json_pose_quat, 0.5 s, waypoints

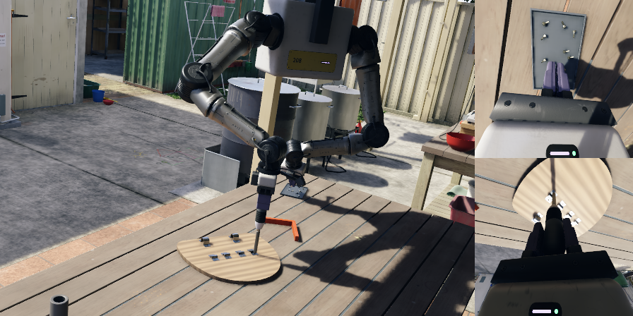R 478 -329 189, 0 0 -100, 87 -49 0, 31. L -19 78 53, -31 34 -89, 73 69 0, 2. Base. Camera 1803 -1072 801, -86 41 -30, 39 91 13
{"right": {"position": [0.478, -0.329, 0.189], "rotation": [0.002, 0.862, 0.507, 0.000], "gripper": 0.031}, "left": {"position": [-0.019, 0.078, 0.053], "rotation": [0.216, -0.384, -0.893, -0.095], "gripper": 0.002}, "base": [0.000, 0.000, 0.000]}

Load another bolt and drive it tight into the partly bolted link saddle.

{"right": {"position": [0.476, -0.328, 0.229], "rotation": [0.004, 0.862, 0.507, 0.001], "gripper": 0.000}, "left": {"position": [-0.020, 0.078, 0.053], "rotation": [0.217, -0.384, -0.893, -0.095], "gripper": 0.003}}
